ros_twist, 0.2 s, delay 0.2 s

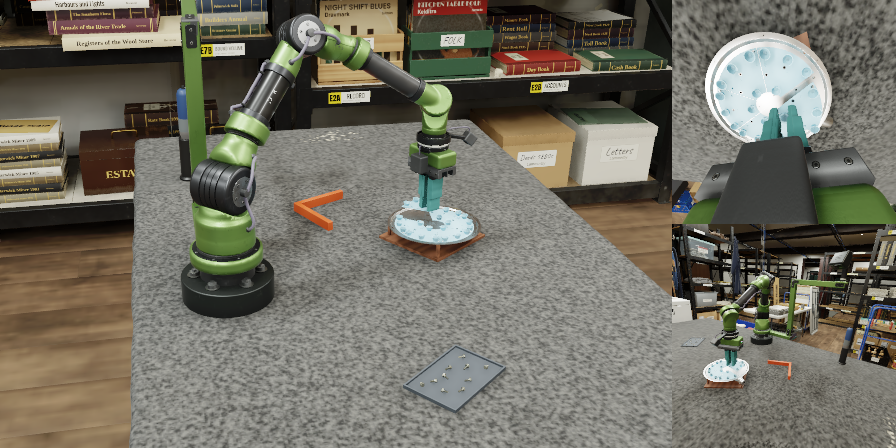R 438 167 836, 0 -1 -100, -40 92 0, 13. Camera -90 -1337 1534, 19 88 -43, 98 -21 1

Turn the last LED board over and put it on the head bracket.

twist: {linear: {x: 0.000, y: 0.003, z: -0.004}, angular: {x: 0.00, y: 0.00, z: 0.00}}
gripper: {position: 0.010}
